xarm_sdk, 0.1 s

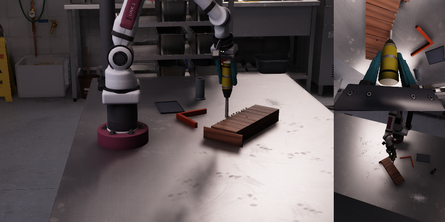R 361 66 183, 18 29 -94, -86 51 0, 37. Camera 49 -1636 621, 6 95 -30, 100 -6 -1
arm.set_servo_cartesian([360.9, 66.4, 183.0, -179.8, 20.1, -120.4])
arm.set_gripper_position(396)

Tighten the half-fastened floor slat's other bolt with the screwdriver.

arm.set_servo_cartesian([361.0, 66.8, 180.5, -179.7, 20.1, -120.3])
arm.set_gripper_position(290)
